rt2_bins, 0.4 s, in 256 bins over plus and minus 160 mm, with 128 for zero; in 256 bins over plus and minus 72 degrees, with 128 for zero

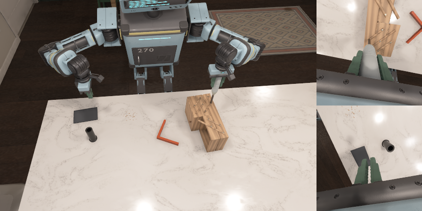R 405 -352 283, 1 0 -100, 100 0 1, 7. L 417 295 313, 1 0 -100, 1 -100 0, 32. Base. Camera 1159 -60 1166, -60 4 -80, 8 100 -1

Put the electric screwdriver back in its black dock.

0 128 128 128 128 128 128 235 128 127 165 128 128 127 252 128 128 128
